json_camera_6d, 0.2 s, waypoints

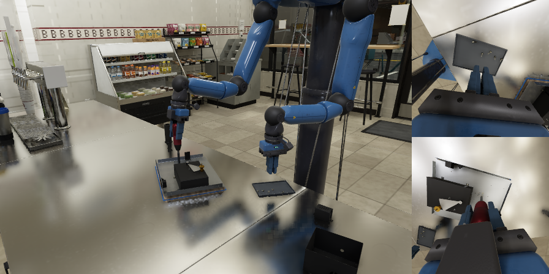R -131 -6 1215, -11 97 23, -65 -24 72, 36. L 261 131 1103, 3 94 34, -97 11 -20, 9. Base. Camera 597, -3 -94 -35
{"right": {"position": [-0.131, -0.006, 1.215], "rotation": [-0.751, 0.064, -0.657, -0.650, -0.245, 0.719], "gripper": 0.036}, "left": {"position": [0.261, 0.131, 1.103], "rotation": [0.229, 0.328, -0.916, -0.973, 0.107, -0.204], "gripper": 0.009}, "base": [0.000, 0.000, 0.000]}

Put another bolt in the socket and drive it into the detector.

{"right": {"position": [-0.131, -0.007, 1.215], "rotation": [-0.751, 0.063, -0.657, -0.650, -0.244, 0.719], "gripper": 0.000}, "left": {"position": [0.261, 0.133, 1.103], "rotation": [0.228, 0.328, -0.917, -0.973, 0.107, -0.204], "gripper": 0.009}, "base": [0.000, 0.000, 0.000]}
